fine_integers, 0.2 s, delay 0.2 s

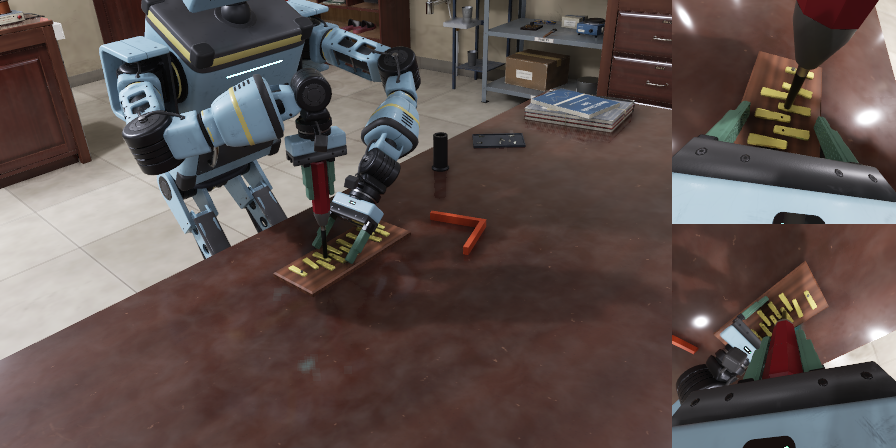R 553 -154 180, 0 -1 -100, -35 -94 1, 33. L 550 -130 27, 3 -77 -64, -100 -4 0, 90. Base. Camera 1437 -889 731, -66 58 -48, 69 72 -8
55278,-15414,17980,30803,-5552,-32,3326,55014,-13020,2667,17327,-16719,8142,9013,0,0,0

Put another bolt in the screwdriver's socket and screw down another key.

55239,-15144,19681,30839,-5571,-57,24,55017,-11696,4312,17468,-16692,8060,9313,1,1,-1
